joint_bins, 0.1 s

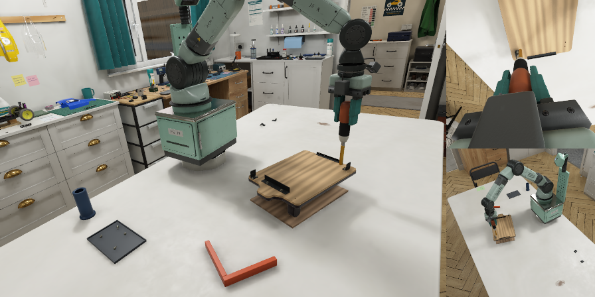R joints 4 41 15 86 -12 54 122, 544 27 249, 0 1 -100, -95 30 0, 34. Camera 717 -763 517, -57 71 -41, 80 59 -8

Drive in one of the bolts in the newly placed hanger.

126 129 128 127 128 128 130 66
